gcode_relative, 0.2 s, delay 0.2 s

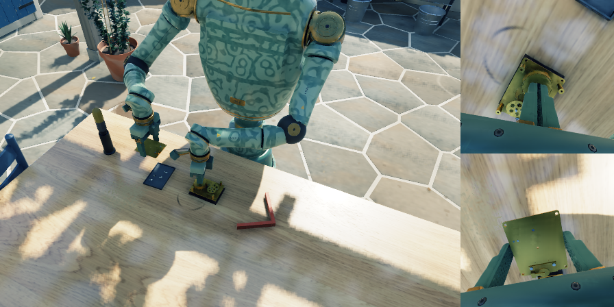R 400 -230 138, 1 0 -100, -100 -1 -1, 73. L 401 -29 58, 2 -2 -100, -96 -29 -1, 3. Base. Camera 1054 351 983, -64 -26 -72, -41 91 3

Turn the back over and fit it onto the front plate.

T1 G91 G1 X0.0 Y0.0 Z0.0 A0.0 B0.0 C0.0 S62.7
T2 G91 G1 X-0.1 Y0.7 Z-0.5 A0.0 B0.0 C0.0 S0.3
